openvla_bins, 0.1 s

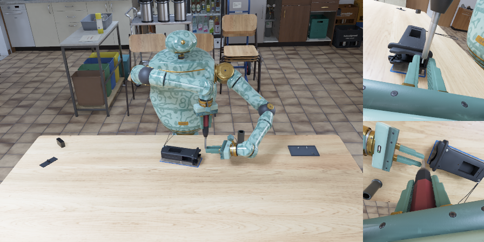R 121 23 1729, 3 86 51, -96 17 -23, 30. L 141 148 1795, -93 2 37, 31 -47 82, 15. Base. Camera 1078, -4 -87 -48

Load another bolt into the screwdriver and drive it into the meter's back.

126 126 128 128 128 128 0 137 127 126 137 129 122 35 128 128 128
